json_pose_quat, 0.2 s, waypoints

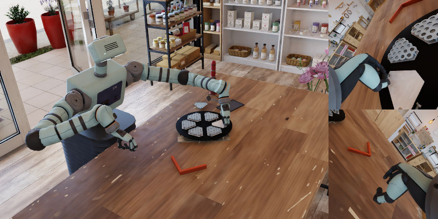R 504 -260 147, 0 0 -100, 98 18 0, 18, tips 14 18 91, 14 60 92, 5 36 62. L 688 297 41, -2 2 -100, -71 70 2, 0, tips 15 -31 91, 16 -45 92, 5 -36 62. Base. Camera 1402 -1101 1007, -55 68 -48, 80 59 -7
{"right": {"position": [0.504, -0.260, 0.147], "rotation": [0.000, 0.642, 0.767, 0.001], "gripper": 0.018, "thumb": [0.014, 0.018, 0.091], "index": [0.014, 0.060, 0.092], "middle": [0.005, 0.036, 0.062]}, "left": {"position": [0.688, 0.297, 0.041], "rotation": [0.005, 0.385, -0.923, -0.011], "gripper": 0.000, "thumb": [0.015, -0.031, 0.091], "index": [0.016, -0.045, 0.092], "middle": [0.005, -0.036, 0.062]}, "base": [0.000, 0.000, 0.000]}

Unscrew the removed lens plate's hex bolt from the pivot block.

{"right": {"position": [0.504, -0.260, 0.148], "thumb": [0.013, 0.018, 0.091], "middle": [0.005, 0.037, 0.062]}, "left": {"position": [0.688, 0.297, 0.039], "rotation": [0.002, 0.385, -0.923, -0.011], "thumb": [0.016, -0.033, 0.089], "index": [0.017, -0.041, 0.090], "middle": [0.005, -0.036, 0.060]}}
